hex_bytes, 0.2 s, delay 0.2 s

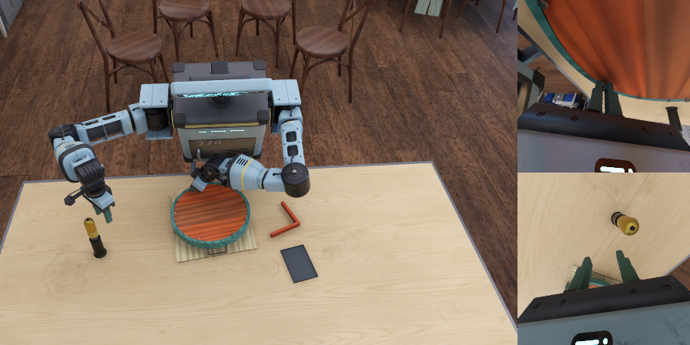R -492 1248 1008, 0 100 1, -77 -1 64, 44. L -228 1401 1278, -48 85 22, -37 3 -93, 6. Base. Camera 1495, 2 71 70, 100 -3 0

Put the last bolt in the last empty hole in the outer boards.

80080080080080080098980E80E7F7800800800FFD800800800
